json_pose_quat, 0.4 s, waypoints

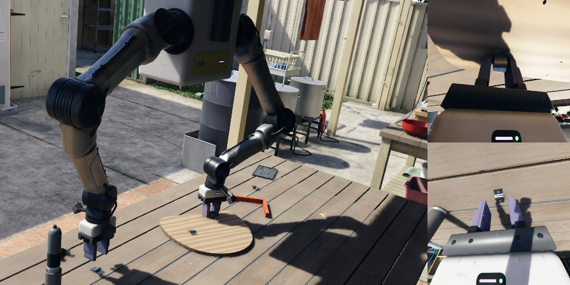R 52 -429 60, 0 0 -100, -3 100 0, 36. L 110 93 25, 0 0 -100, -48 -88 0, 28. Base. Camera 885 -1315 801, -47 83 -30, 84 53 13
{"right": {"position": [0.052, -0.429, 0.060], "rotation": [0.000, 0.014, -1.000, 0.001], "gripper": 0.036}, "left": {"position": [0.110, 0.093, 0.025], "rotation": [0.001, -0.968, 0.249, -0.001], "gripper": 0.028}, "base": [0.000, 0.000, 0.000]}

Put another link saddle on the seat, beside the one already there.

{"right": {"position": [0.052, -0.429, 0.053], "rotation": [0.000, 0.012, -1.000, 0.002]}, "left": {"rotation": [-0.001, -0.969, 0.246, -0.002]}, "base": [0.000, 0.000, 0.001]}
